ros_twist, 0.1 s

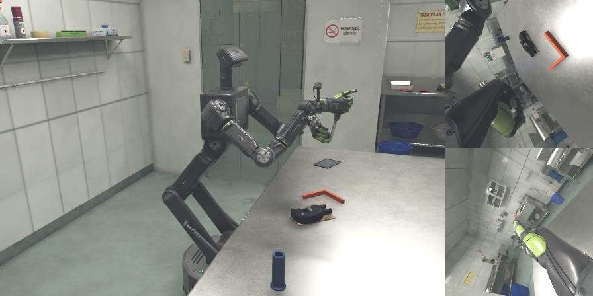R 599 26 456, 20 96 18, 97 -17 -18, 0, tips 65 95 80, 22 52 78, 5 50 78, -12 48 77, -29 50 75. L 558 3 245, 92 -11 -38, 18 97 15, 0, tips 19 -41 106, 20 -54 108, 7 -44 63, -11 -43 56, -22 -42 51. Base. Camera 687 -1775 749, -35 89 -30, 93 36 -2

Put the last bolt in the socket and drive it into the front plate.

right_twist: {linear: {x: 0.000, y: 0.000, z: 0.000}, angular: {x: 0.00, y: 0.00, z: 0.00}}
right_gripper: {position: 0.000}
right_thumb: {thumb_x: 0.000, thumb_y: 0.000, thumb_z: 0.000}
right_index: {index_x: 0.000, index_y: 0.000, index_z: 0.000}
right_middle: {middle_x: 0.000, middle_y: 0.000, middle_z: 0.000}
right_ring: {ring_x: 0.000, ring_y: 0.000, ring_z: 0.000}
right_little: {little_x: 0.000, little_y: 0.000, little_z: 0.000}
left_twist: {linear: {x: 0.000, y: 0.000, z: 0.000}, angular: {x: 0.00, y: 0.00, z: 0.00}}
left_gripper: {position: 0.000}
left_thumb: {thumb_x: 0.000, thumb_y: 0.000, thumb_z: 0.000}
left_index: {index_x: 0.000, index_y: 0.000, index_z: 0.000}
left_middle: {middle_x: 0.000, middle_y: 0.000, middle_z: 0.000}
left_ring: {ring_x: 0.000, ring_y: 0.000, ring_z: 0.000}
left_little: {little_x: 0.000, little_y: 0.000, little_z: 0.000}
cmd_vel: {linear: {x: 0.000, y: 0.000}, angular: {z: 0.00}}
